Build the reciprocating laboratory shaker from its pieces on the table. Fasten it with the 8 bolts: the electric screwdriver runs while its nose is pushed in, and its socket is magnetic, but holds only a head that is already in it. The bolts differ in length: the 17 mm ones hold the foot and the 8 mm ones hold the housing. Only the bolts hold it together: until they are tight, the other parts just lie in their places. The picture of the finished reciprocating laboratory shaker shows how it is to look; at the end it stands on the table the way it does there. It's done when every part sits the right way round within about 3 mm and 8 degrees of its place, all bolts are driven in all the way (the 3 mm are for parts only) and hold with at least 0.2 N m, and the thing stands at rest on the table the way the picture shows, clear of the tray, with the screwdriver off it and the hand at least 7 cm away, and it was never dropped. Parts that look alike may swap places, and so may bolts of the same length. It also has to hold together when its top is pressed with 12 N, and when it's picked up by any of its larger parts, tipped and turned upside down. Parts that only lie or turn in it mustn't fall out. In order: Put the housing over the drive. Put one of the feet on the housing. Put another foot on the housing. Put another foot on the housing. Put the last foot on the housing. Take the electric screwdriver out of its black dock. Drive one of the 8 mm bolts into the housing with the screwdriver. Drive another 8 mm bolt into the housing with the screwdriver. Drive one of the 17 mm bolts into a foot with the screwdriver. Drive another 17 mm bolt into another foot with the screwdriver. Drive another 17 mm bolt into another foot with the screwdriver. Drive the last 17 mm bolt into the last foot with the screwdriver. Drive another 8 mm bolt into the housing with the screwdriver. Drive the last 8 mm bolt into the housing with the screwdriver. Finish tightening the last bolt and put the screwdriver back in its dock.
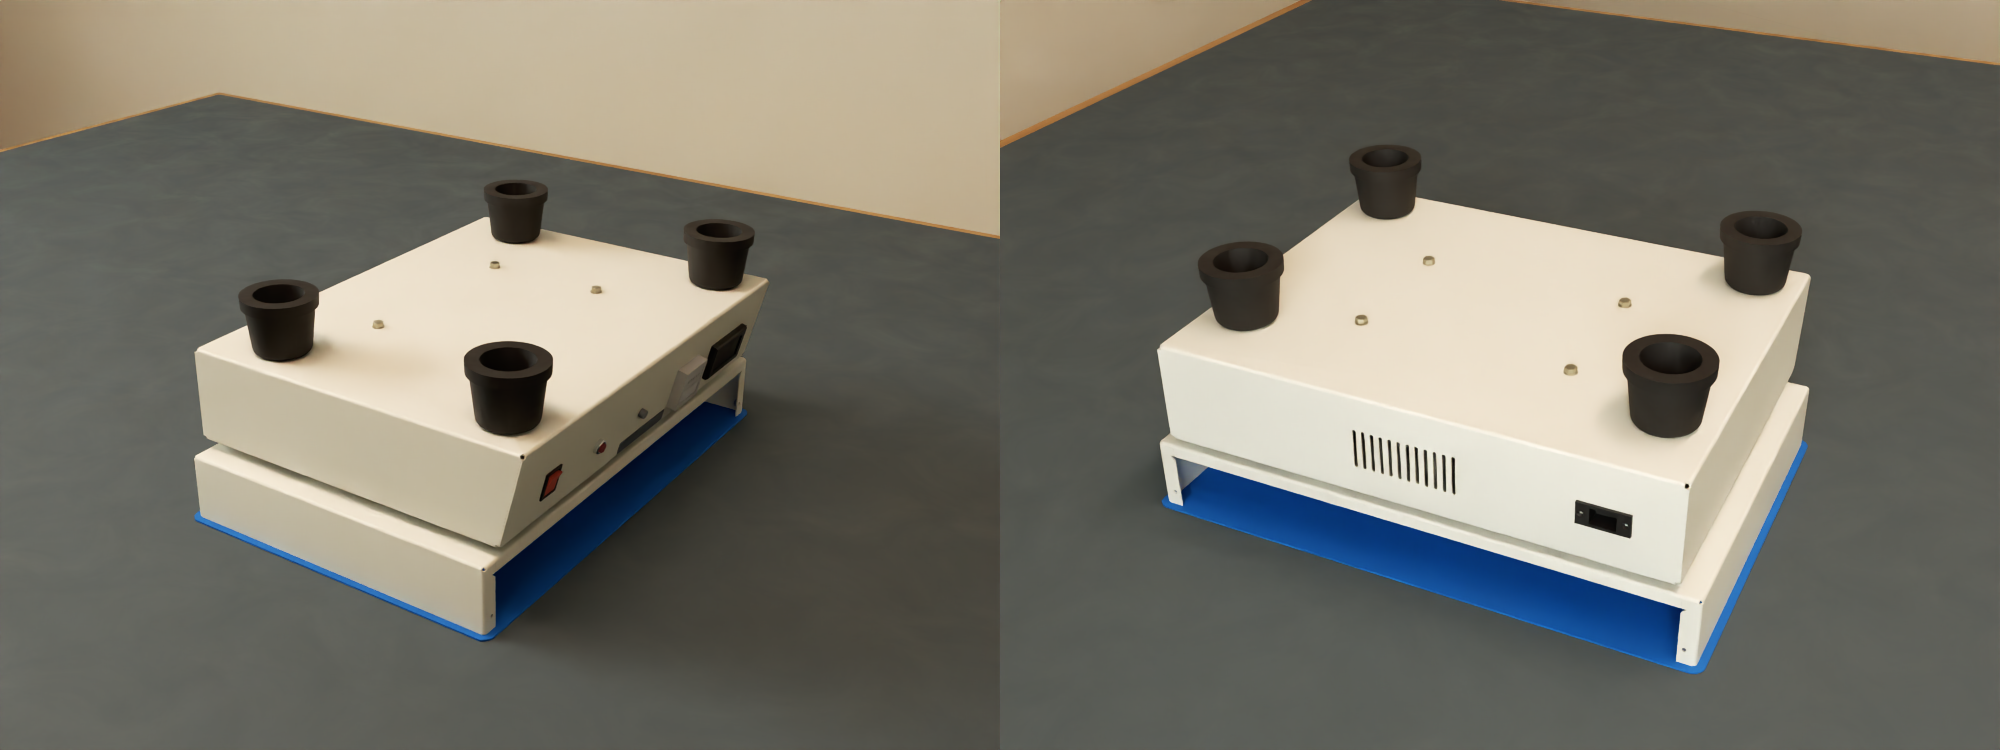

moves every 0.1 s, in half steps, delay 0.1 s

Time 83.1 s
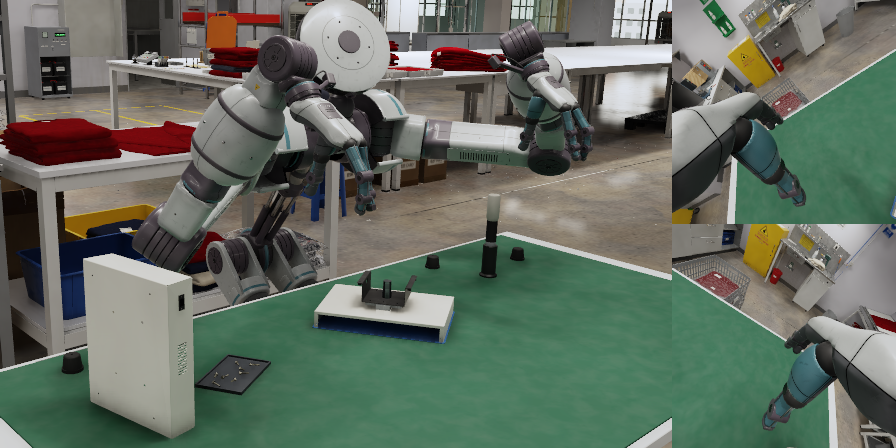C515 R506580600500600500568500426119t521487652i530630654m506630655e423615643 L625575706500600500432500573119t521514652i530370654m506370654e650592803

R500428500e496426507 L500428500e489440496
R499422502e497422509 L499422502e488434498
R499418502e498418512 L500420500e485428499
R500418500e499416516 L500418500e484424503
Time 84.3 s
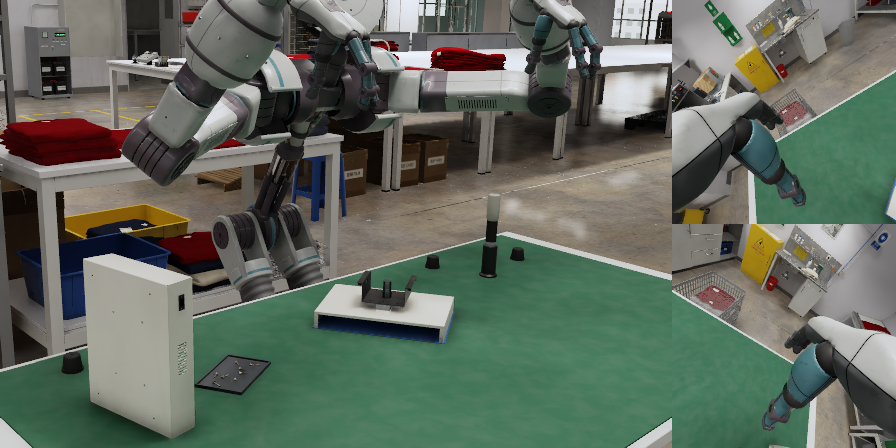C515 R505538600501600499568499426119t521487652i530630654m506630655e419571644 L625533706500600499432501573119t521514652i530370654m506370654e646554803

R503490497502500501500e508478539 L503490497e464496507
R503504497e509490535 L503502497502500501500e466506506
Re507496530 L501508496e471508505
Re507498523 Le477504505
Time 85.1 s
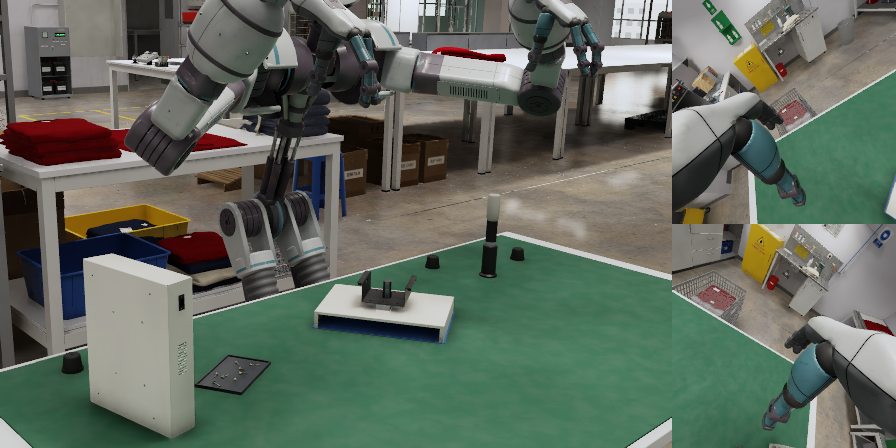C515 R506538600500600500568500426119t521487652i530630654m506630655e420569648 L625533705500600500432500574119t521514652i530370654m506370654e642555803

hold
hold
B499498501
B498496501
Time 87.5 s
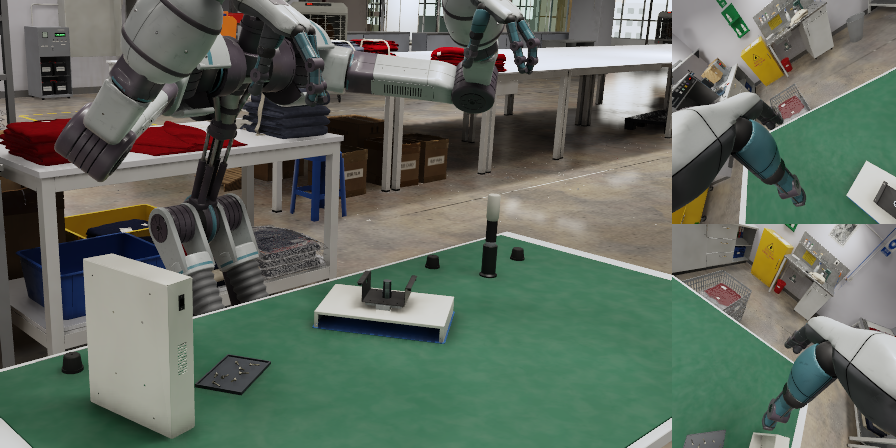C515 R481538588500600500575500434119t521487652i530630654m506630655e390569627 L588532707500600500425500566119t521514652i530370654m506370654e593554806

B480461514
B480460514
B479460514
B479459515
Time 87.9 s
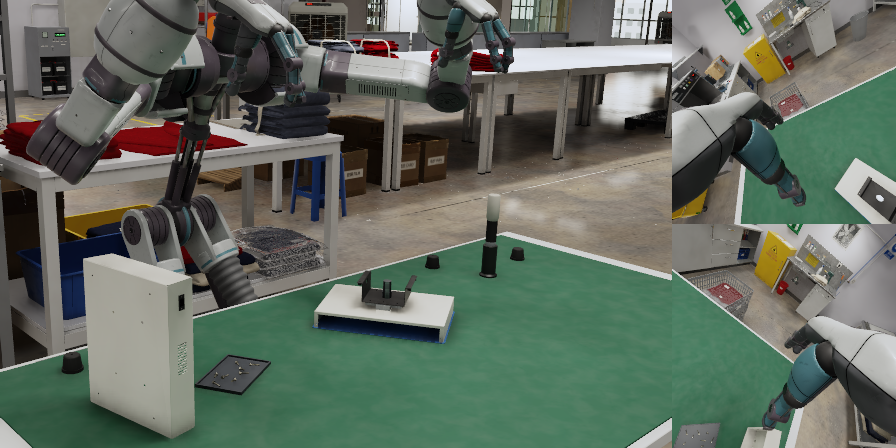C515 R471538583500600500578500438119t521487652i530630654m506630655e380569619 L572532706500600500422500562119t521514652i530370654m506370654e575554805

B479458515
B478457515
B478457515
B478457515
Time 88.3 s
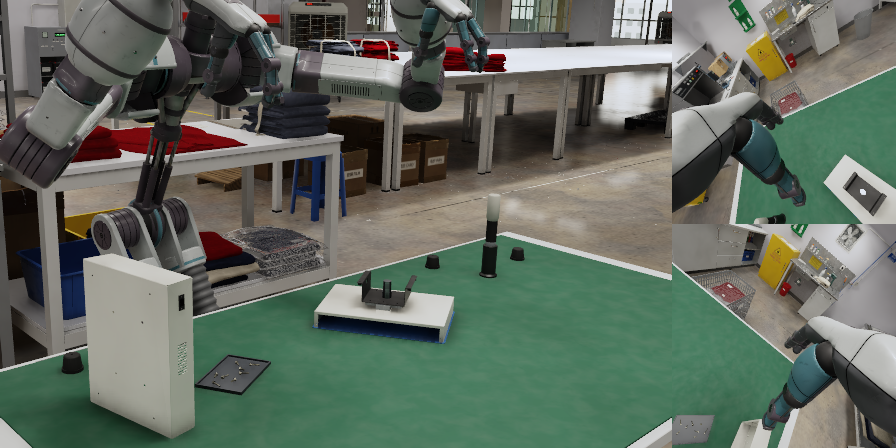C515 R461538577500600500581500441119t521487652i530630654m506630655e369569609 L558532705500600500419500559119t521514652i530370654m506370654e557554804

B478456515
B477456516
B477456516
B477456516
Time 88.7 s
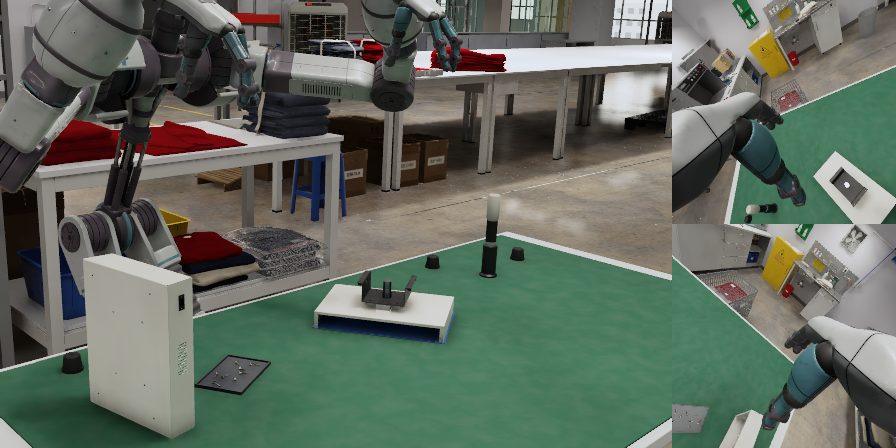C515 R454538572500600500583500445119t521487652i530630654m506630655e359569599 L545532703500600500417500555119t521514652i530370654m506370654e537554802

B477456515
B478456515
B478457515
B478457515
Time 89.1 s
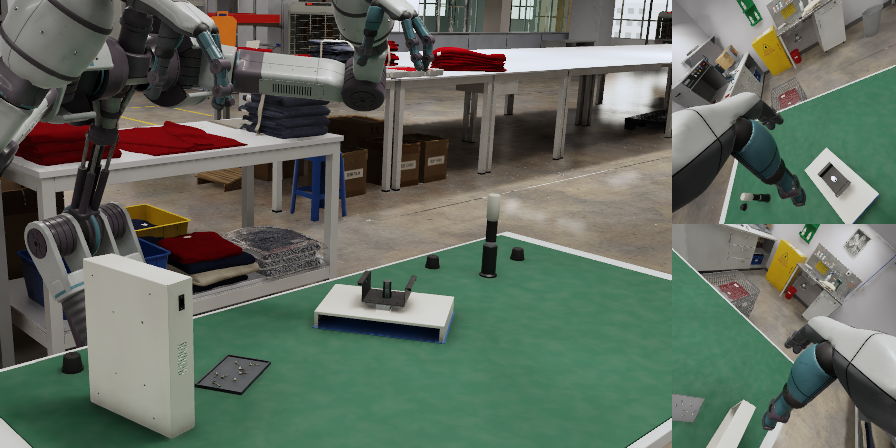C515 R444537565500600500585500448119t521487652i530630654m506630655e349569588 L530532700500600500414500552119t521514652i530370654m506370654e518554799

B478458515
B479458515
B479459515
B479459515
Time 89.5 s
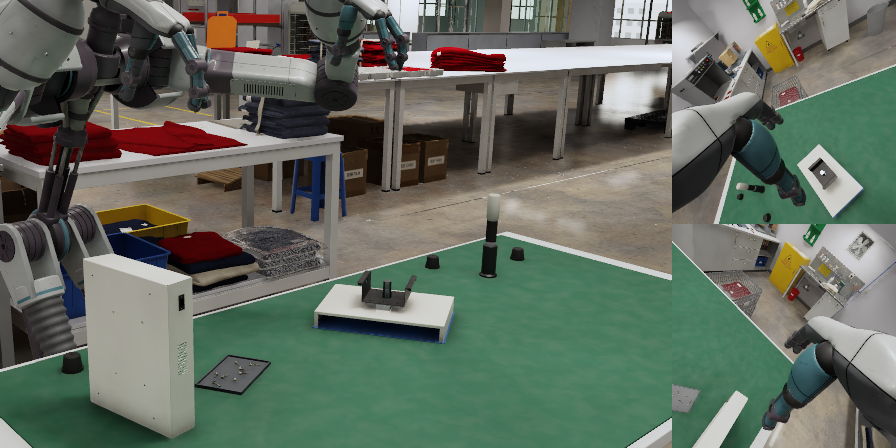C515 R436537559500600500588500452119t521487652i530630654m506630655e340569578 L516532698500600500412500548119t521514652i530370654m506370654e500554795

B479460514
B480461514
B481463513
B481464513
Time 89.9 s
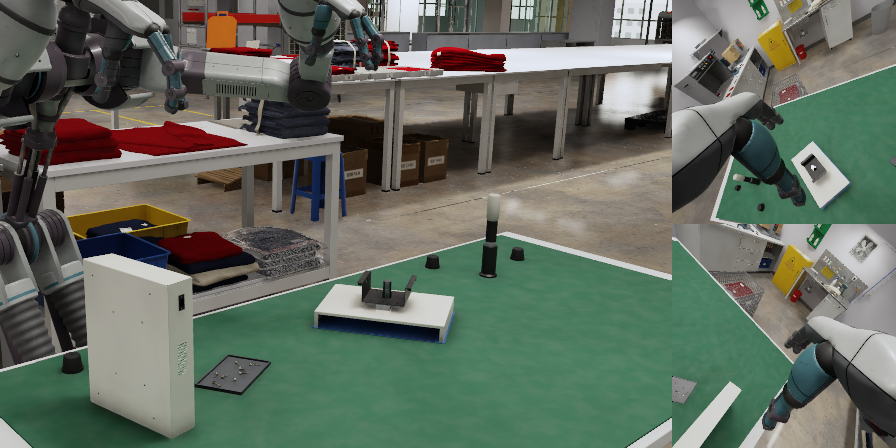C515 R429538553500600500590500455119t521487652i530630654m506630655e331569568 L502532694500600500410500545119t521514652i530370654m506370654e483554791

B482465512
B482466512
B483467511
B484469511
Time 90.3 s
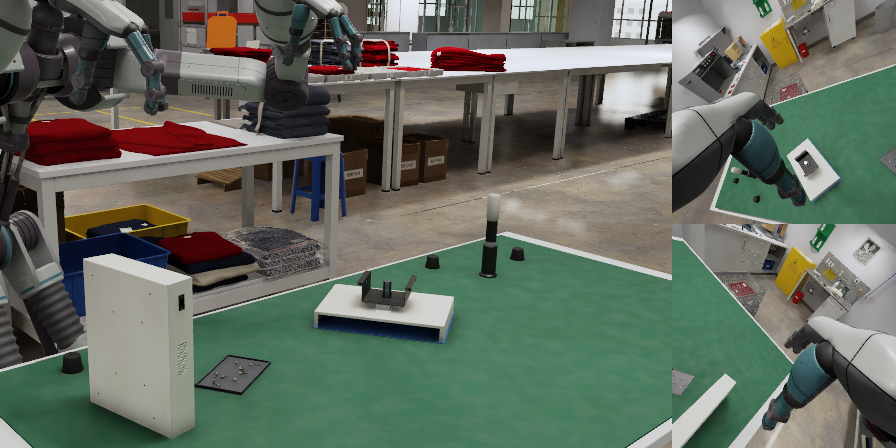C515 R421538546500600500591500459119t521487652i530630654m506630655e324569558 L490532690500600500409500541119t521514652i530370654m506370654e468554787

B485470511
B485472510
B486473509
B487475509
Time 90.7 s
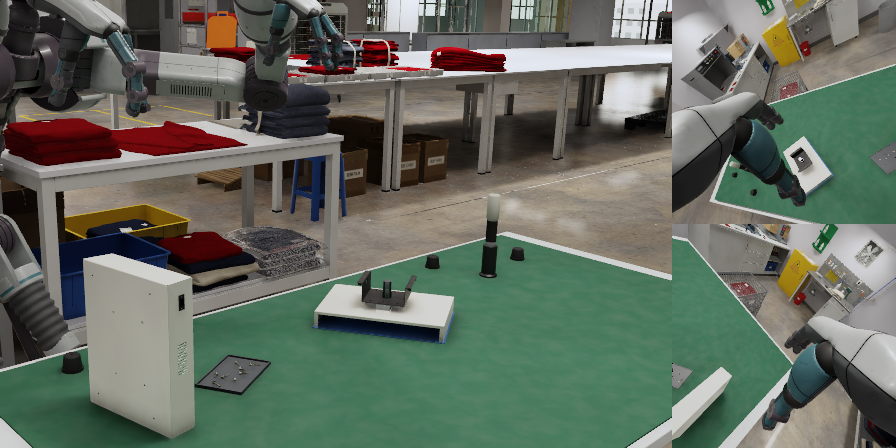C515 R417538542500600500592500461119t521487652i530630654m506630655e319569551 L482532688500600500408500539119t521514652i530370654m506370654e456554783

B488477509
B489479508
B490481507
B491482506
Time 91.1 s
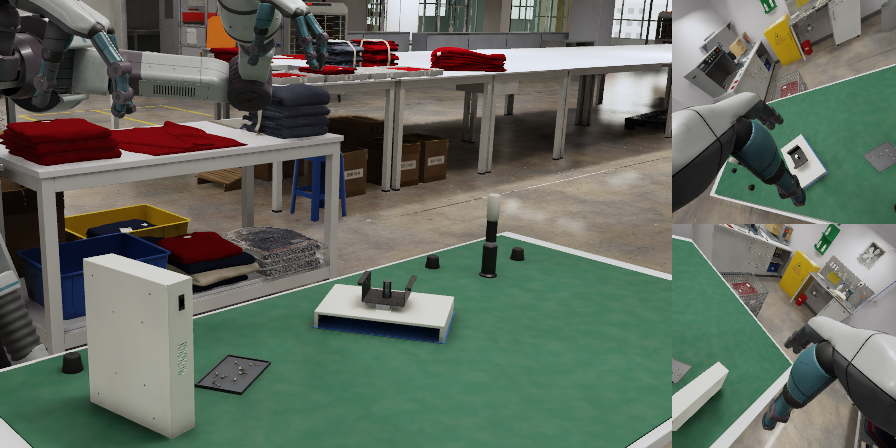C515 R413538538500600500593500463119t521487652i530630654m506630655e315569544 L475532685500600500407500537119t521514652i530370654m506370654e447554780

B492484505
B493486505
B494488504
B495490504
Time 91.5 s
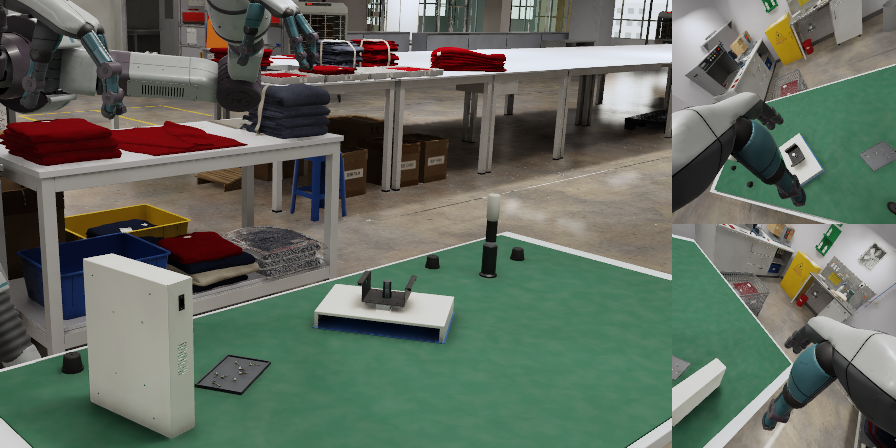C515 R411538535500600500594500465119t521487652i530630654m506630655e313569540 L470532683500600500406500535119t521514652i530370654m506370654e441554778

B496492503
B497495502
B498497501
hold
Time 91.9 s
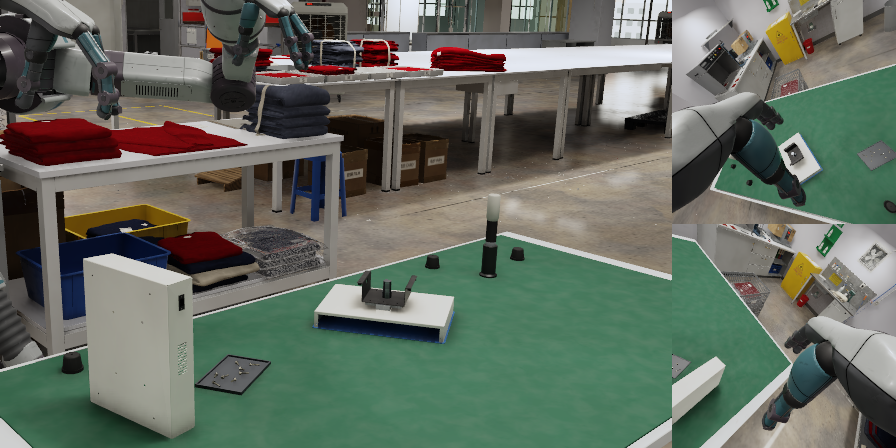C515 R410538534500600500594500465119t521487652i530630654m506630655e312569539 L468532682500600500406500535119t521514652i530370654m506370654e439554777

hold
hold
hold
hold
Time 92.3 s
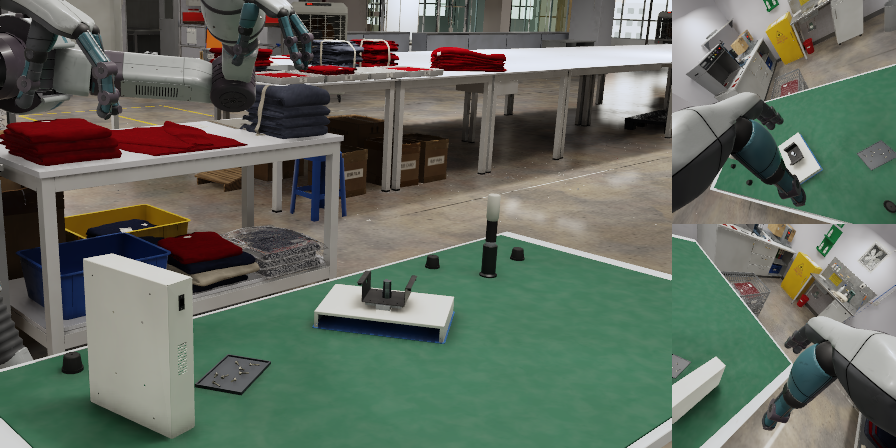C515 R410538534500600500594500465119t521487652i530630654m506630655e312569539 L469532683500600500406500535119t521514652i530370654m506370654e439554777

hold
hold
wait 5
Lt500499500i500501500
Lt501484503i497514504m500512500
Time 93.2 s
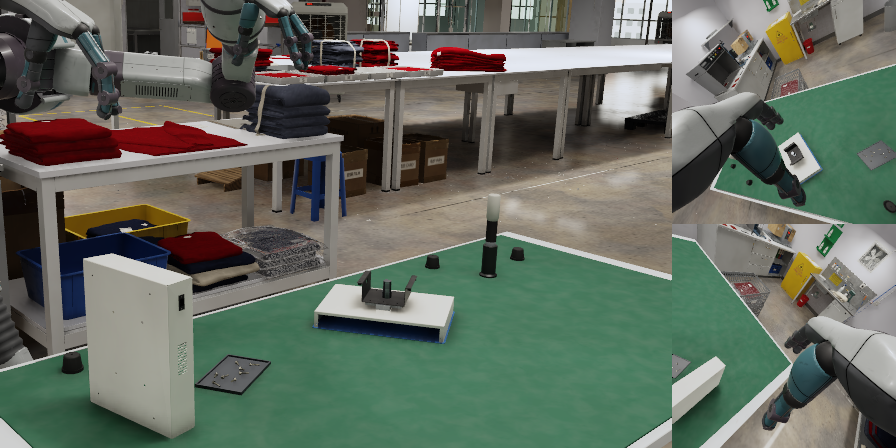C515 R410538534500600500594500465119t521487652i530630654m506630655e312569539 L468532683500600500406500535119t521513652i530371654m506370654e439554777

Lt504455494i495531505m500542491
Lt507438468i496554502m501567464
Lt507450449i499550498m502559446
Lt504476456i500529496m501531455
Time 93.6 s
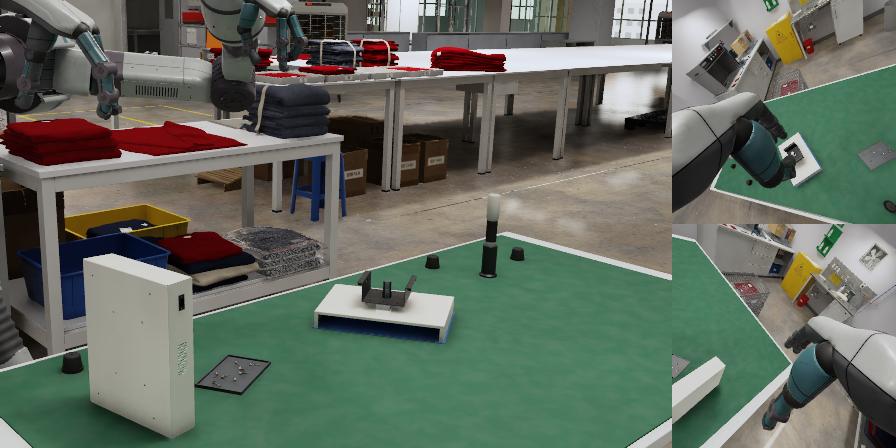C515 R410538534500600500594500465119t521487652i530630654m506630655e312569539 L468532683500600500406500535000t528450626i525426657m507437621e439554777

Lt501496478i500508498m500507476
Lt500499492i500507498m501502489
Li500504499
Lt500499497i500503499
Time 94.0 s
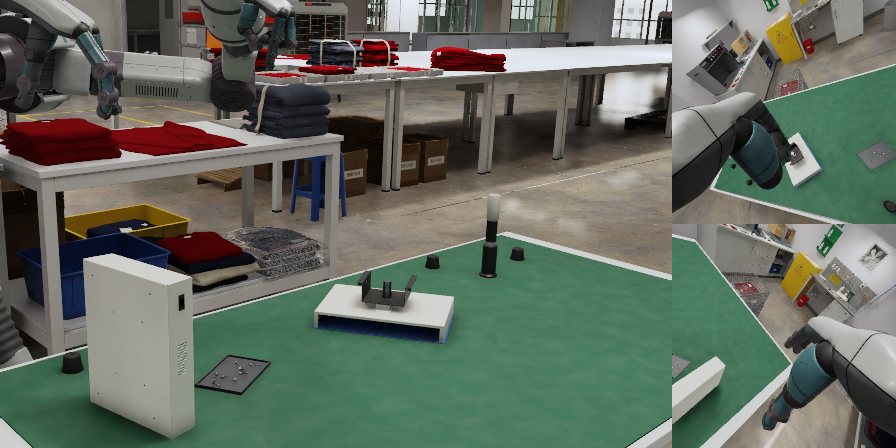C515 R410538534500600500594500465119t521487652i530630654m506630655e312569539 L468532683500600500406500535000t529446603i525438654m508445594e439554777

Lt500499497
Rt501508502i498491502m500494500
Rt503536499i495473505m500465495
Rt506560477i496449504m501435470
Rt507557452i498448499m502437449
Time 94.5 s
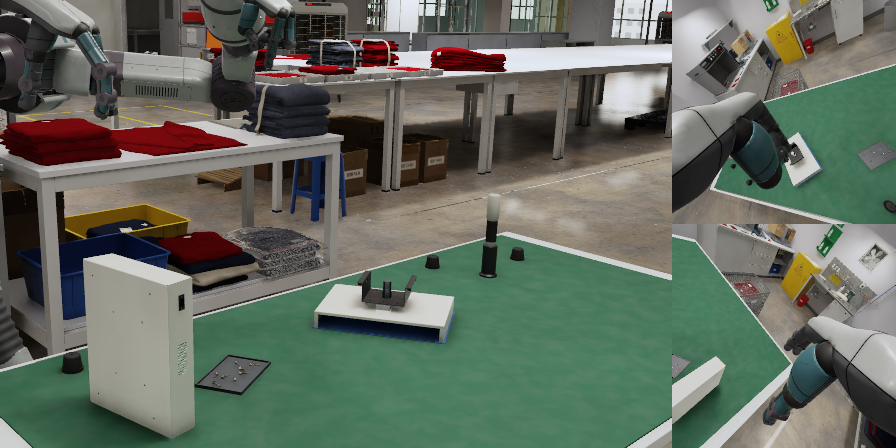C515 R410538534500600500594500465080t523509654i526612658m506607652e312569539 L468532683500600500406500535000t529446601i526440654m508446593e439554777

Rt505532449i501457495m503463447
Rt502509470i501477495m502488468
Rt500500489
Rt500500496i500498499m500499496
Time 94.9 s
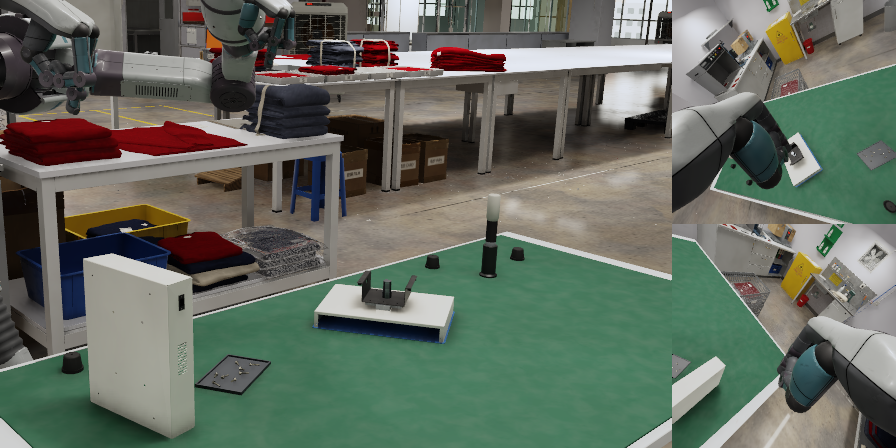C515 R410538534500600500594500465000t529555603i526561654m508555595e312569539 L468532683500600500406500535000t529446601i526440654m508446593e439554777

Ri500498500
Ri499500500
hold
Ri500499500
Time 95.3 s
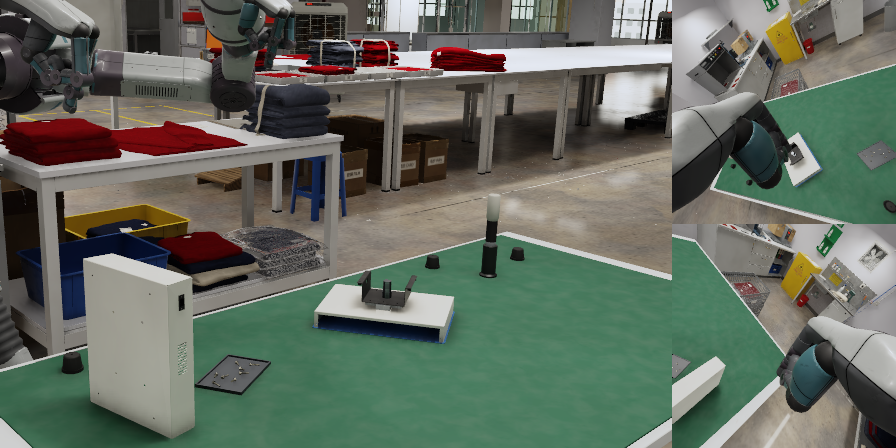C515 R410538534500600500594500465000t529554600i526560654m508555593e312569539 L468532683500600500406500535000t529446601i526440654m508446593e439554777

hold
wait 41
R505510504502500501500e498498499 L497502495501504498500e501494504
R513522506505498504500e494496498 L492508491503508497500e499488510
R525542508512496508500e491490497 L485514482506516496500e498482518
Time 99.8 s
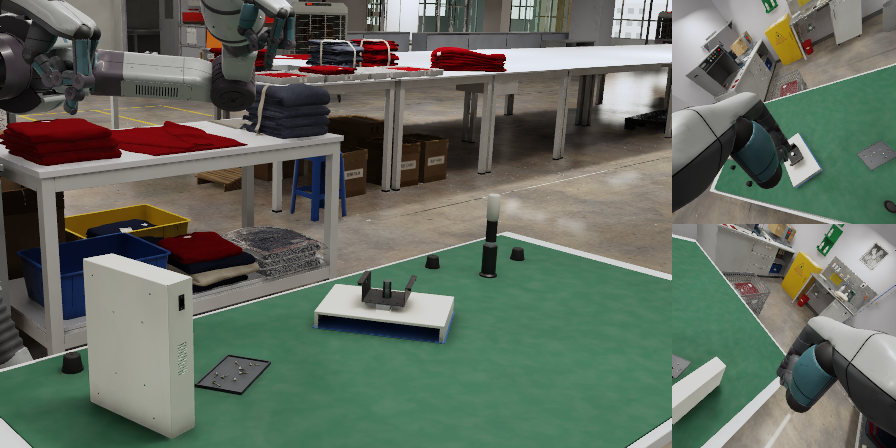C515 R411540535499600502594501466000t529555600i526560654m508555593e311568538 L468533682501600501407501537000t529446600i526440654m508446593e439553778

R537556510515494511500e489482494 L479522476508522494500e497476522
R545576515521492513500e491480495 L471528467509530492500e495468526
R551588517525492515500e510498501 L465532461511534491500e495462526
R553596518526492515500 L462532457511538491500
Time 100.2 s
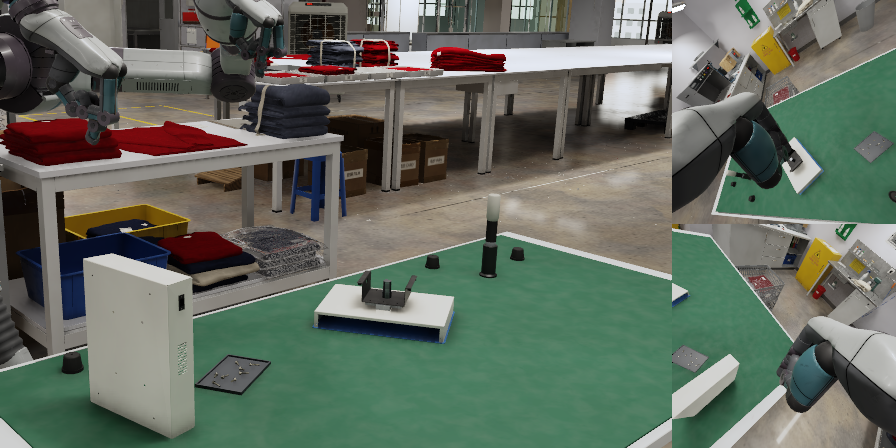C515 R420556539487598517595517472000t529555600i526560654m508555593e311566538 L462539675509599509418502557000t529446600i526440654m508446593e438546782

R555602519526492515500 L462536457511538491500e502498494
R557602519526492517500 L462536456511538491500
R559600520526492517500 L462534457511538491500
R556598523524492517500 L462534457511538491500
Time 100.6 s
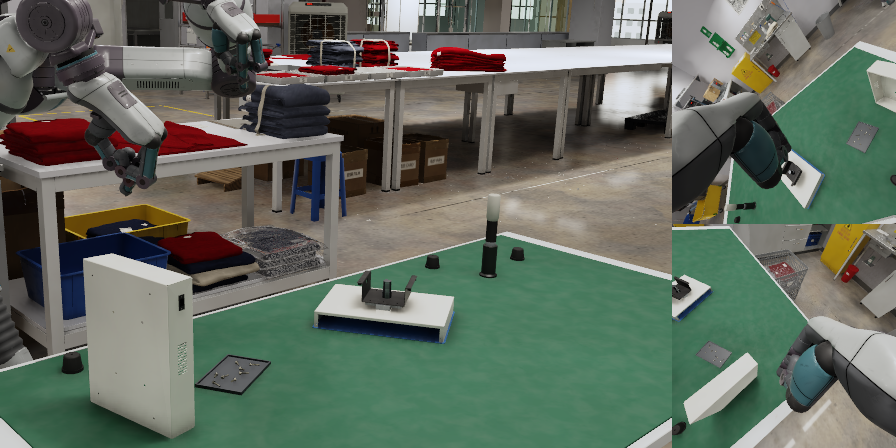C515 R430574543475592532593531482000t529555600i526560654m508555593e322573543 L455545667517598514434501575000t529446600i526440654m508446593e439547780

R556596523524492517500 L461534459510536491500
R554594522525492515500i500499500 L461536459511536491500
R552596522525492515500 L462538462511538491500
R550598521522492516500i500499500 L462538462511538491500
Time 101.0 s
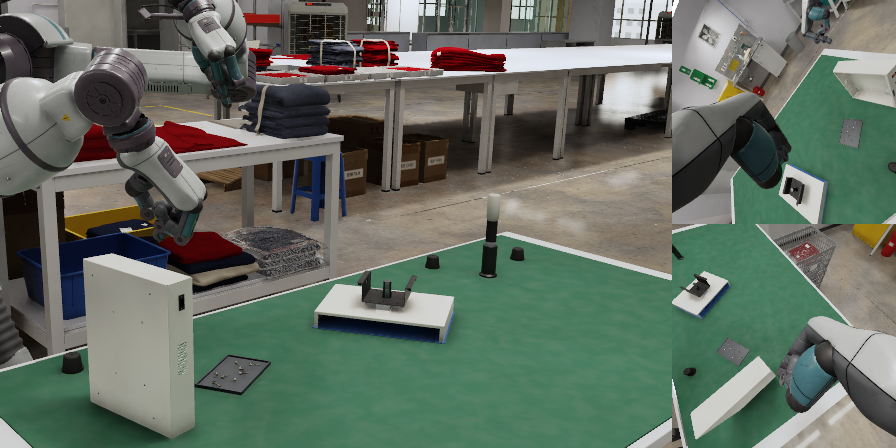C515 R441596549461579547589546496000t529554600i526560654m508555593e335579550 L447553658529594516458497591000t529446600i526440654m508446593e440550774

R547596524522492516500i500499500 L460538461511536491500
R537592523517494512500i500501500 L459536459511536491500
R525588521512496508500i500501500 L461536459511536491500e503506472
R510572514507498504500i500499500 L459536459511538491500
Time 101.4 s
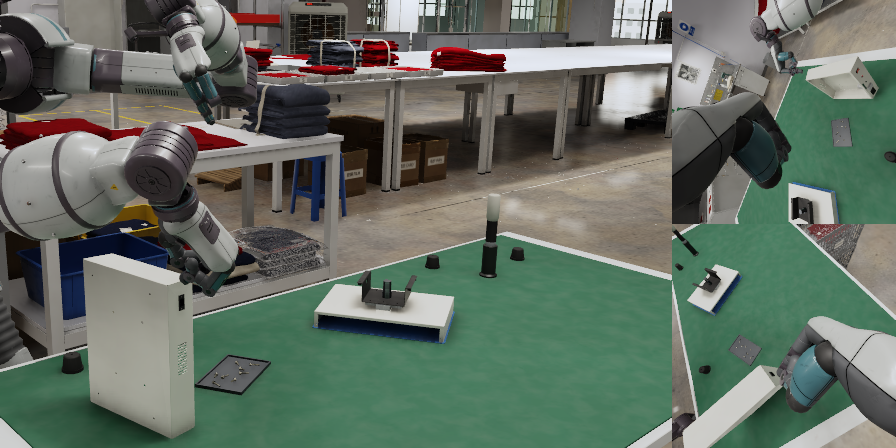C515 R448614554452569554584554505000t529554600i526560654m508555593e347583558 L440560650540590516482491598000t529446600i526440654m508446593e440552769

R499556510i500501500 L460534461511538491500
R494540506i500501500 L460538461511538491500
R494528504 L463538460511536491500
R497512501 L462538462511536491500
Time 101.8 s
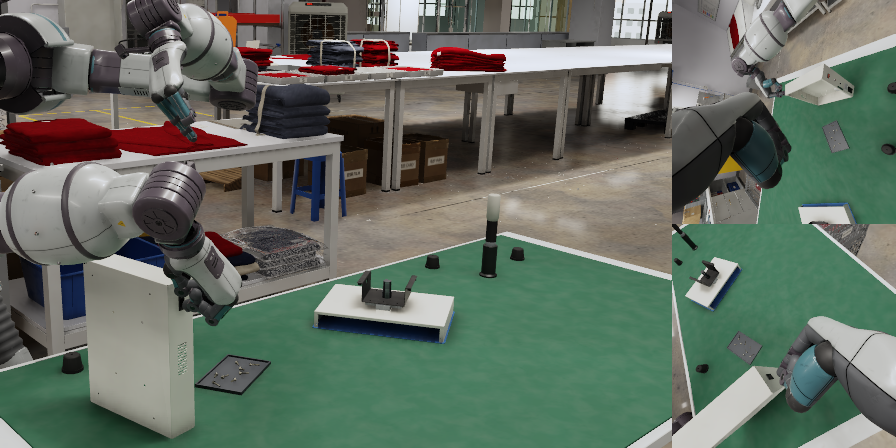C515 R447621555452569554584554506000t529555600i526560653m508555593e346587560 L433567642548587512505484599000t529446600i526440654m508446593e441554762

R498504499500500500500 L462536462511536491500
Ri500499500 L460536463514538490500
R500500500 L460534461514538490500
L462534462511536491500
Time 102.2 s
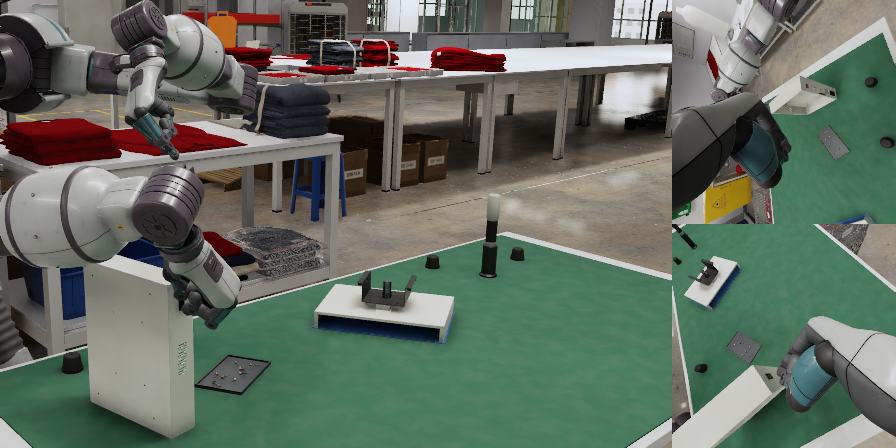C515 R447621555452569554584554506000t529555600i526560654m508555593e346588560 L424575633558581505531472591000t529446600i526440654m508446593e441555754

L464536463511536491500
L465536465511536491500
L463534464511538491500
L464534463511538491500
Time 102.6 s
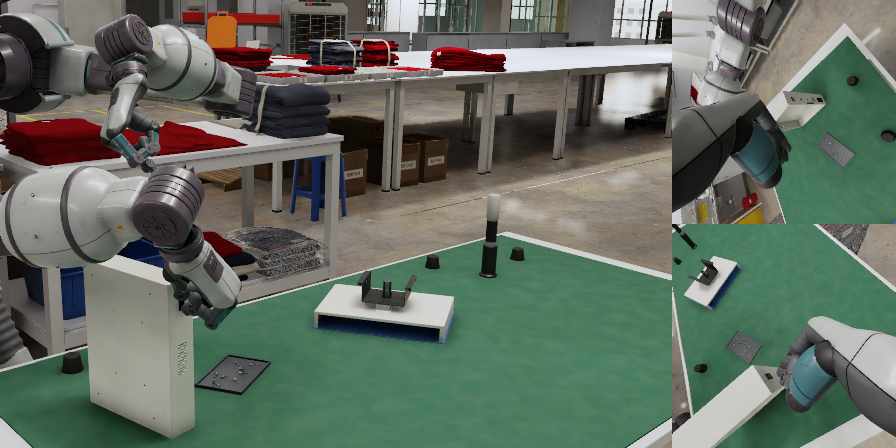C515 R447621555452569554584554506000t529555600i526560654m508555593e346588560 L417582625563577496551462577000t529446600i526440654m508446593e441557745

L464534463512536489500e498496457
Re497494495 L466536463514536490500
L463536464513536492500
L464536463511538491500
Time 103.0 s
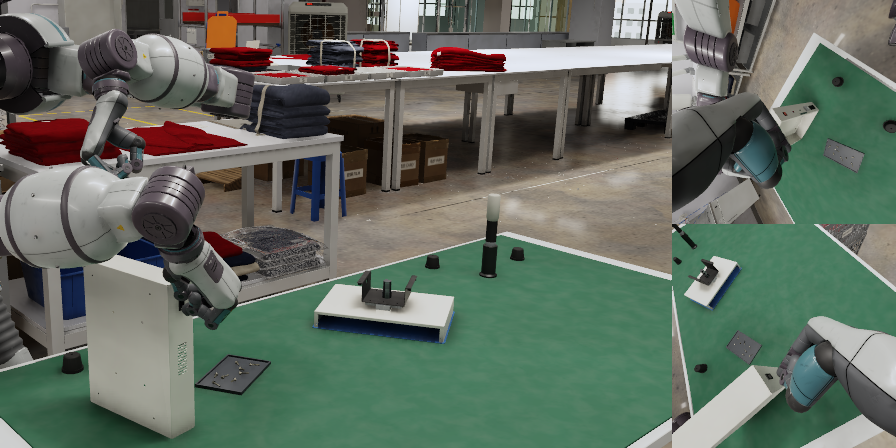C515 R447621555452569554584554506000t529555600i526560654m508555593e346587559 L411588618566574488564452560000t529446600i526440654m508446593e440556736

L464538463511538491500
L466536463511536491500
L465534465513536492500
L463534464514536490500
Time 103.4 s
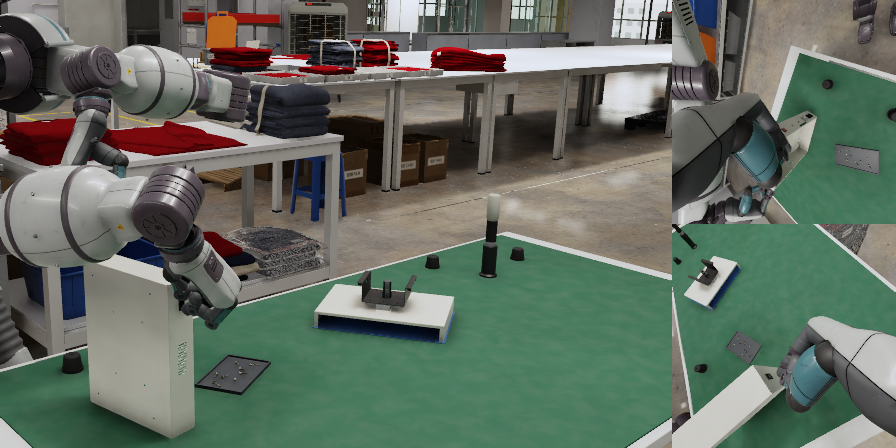C515 R447621555452569554584554506000t529555600i526560654m508555593e346587559 L404596610566571477573444538000t529446600i526440654m508446593e438557727

L462534462512538489500
L462534462512538489500
L465534465511536491500
L467536466511534491500
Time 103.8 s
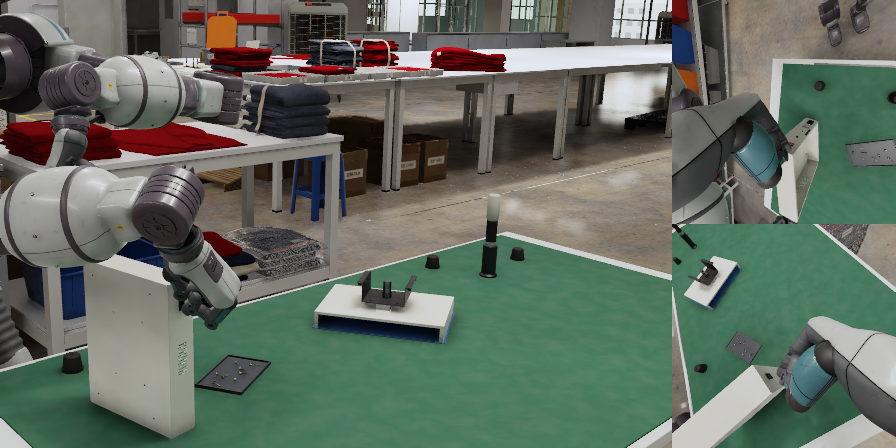C515 R447621555452569554584554506000t529555600i526560654m508555593e346587559 L397603602564569465576436512000t529446600i526440654m508446593e435557716

L472538465511532491500
L479544468509528492500
L488548473506522496500
L498550482505512497500
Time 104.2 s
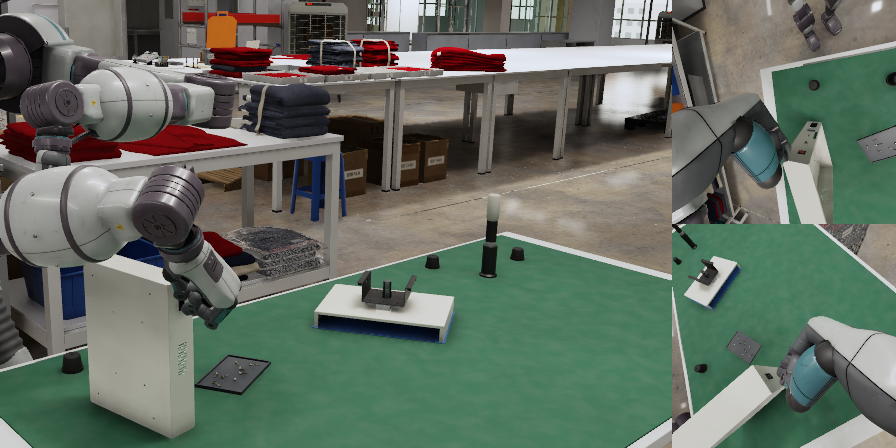C515 R447621555452569554584554506000t529555600i526560654m508555593e346587559 L392611595560568458573432493000t529446600i526440654m508446593e432559708

L506546489503506499500
L506536494
L505526497
L501512498
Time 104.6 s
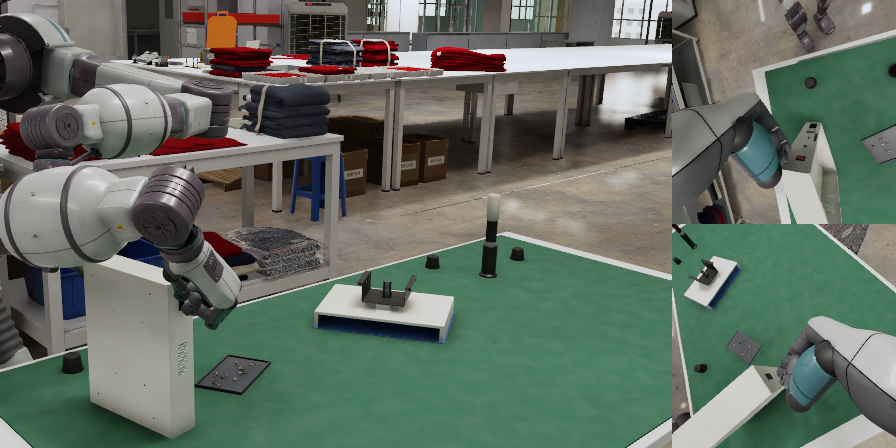C515 R447621555452569554584554506000t529555600i526560654m508555593e346587559 L393619593559568457572431490000t529446600i526440654m508446593e431563707

L500506500
hold
hold
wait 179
R497500501 L503500499e502492501
